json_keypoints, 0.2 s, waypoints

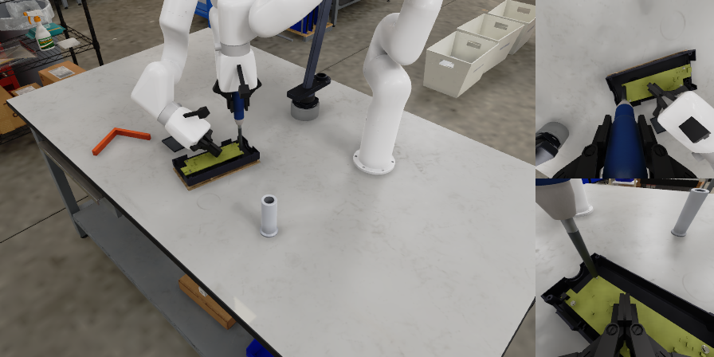R 408 -12 58, -30 80 -52, 94 35 0, 0. L 338 31 206, 0 0 -100, 86 -52 0, 34. Camera 1011 800 818, -54 -52 -66, -70 72 0
{"right": {"points": [443.2, -107.4, 120.4, 398.4, -15.0, 57.5, 417.1, -8.1, 57.5]}, "left": {"points": [337.4, 30.4, 325.9, 360.9, 17.2, 206.0, 314.9, 44.8, 205.9]}}

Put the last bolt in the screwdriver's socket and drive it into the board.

{"right": {"points": [443.3, -107.4, 120.4, 398.4, -15.0, 57.6, 417.2, -8.1, 57.5]}, "left": {"points": [337.4, 30.3, 323.9, 346.5, 25.8, 203.9, 329.3, 36.1, 203.9]}}
